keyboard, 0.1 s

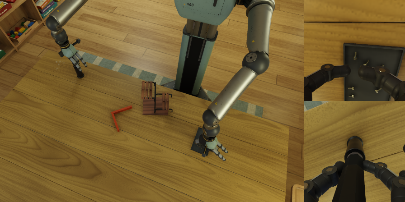R -490 1003 929, 4 100 7, 80 0 -60, 22, tips 0 -21 144, 23 77 145, 0 18 145, -23 77 145. L 295 1110 394, 11 99 -5, -89 12 44, 9, tips 0 14 129, 23 -103 129, 0 -13 131, -23 -102 130. Base. Camera 1143, 0 85 53, 100 0 0

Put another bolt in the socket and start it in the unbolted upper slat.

R> x15 middle 0 -1 -1 L> f6 s1
